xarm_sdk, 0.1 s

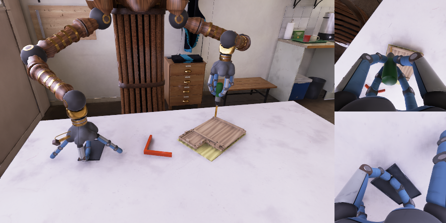R 706 -319 5, 0 0 -100, -100 6 0, 4, tips 0 -12 163, 146 0 157, 0 12 162, -146 0 157. L 508 383 190, -1 -3 -100, -3 100 -3, 29, tips 0 25 178, 24 0 178, 0 -24 178, -24 0 178. Base. Camera 1467 -108 629, -86 18 -48, 19 98 1
right.set_servo_cartesian([706.3, -318.7, 5.0, 180.0, 0.1, -93.4])
right.set_gripper_position(19)
right.move_thumb(0.0, -12.1, 162.7)
right.move_index(146.2, 0.1, 157.4)
right.move_middle(0.3, 11.8, 162.5)
right.move_ring(-146.2, 0.0, 157.4)
left.set_servo_cartesian([508.1, 382.5, 189.9, -178.3, -0.9, -178.3])
left.set_gripper_position(128)
left.move_thumb(0.0, 24.8, 177.6)
left.move_index(24.3, -0.2, 178.0)
left.move_middle(0.1, -24.3, 177.8)
left.move_ring(-24.0, -0.1, 177.6)
base.move(0.0, 0.0, 0.0)

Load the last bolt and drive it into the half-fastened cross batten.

right.set_servo_cartesian([703.1, -318.3, 5.2, 179.9, 0.1, -93.4])
right.set_gripper_position(20)
right.move_thumb(0.0, -12.6, 163.1)
right.move_index(145.5, 0.1, 157.5)
right.move_middle(0.3, 11.9, 162.4)
right.move_ring(-146.5, 0.0, 157.6)
left.set_servo_cartesian([507.8, 382.0, 186.2, -178.2, -1.0, -178.3])
left.set_gripper_position(63)
left.move_thumb(2.0, -0.9, 161.9)
left.move_index(-16.6, -2.1, 149.1)
left.move_middle(0.2, 14.8, 149.8)
left.move_ring(12.1, -0.3, 152.6)
base.move(0.0, 0.1, 0.0)
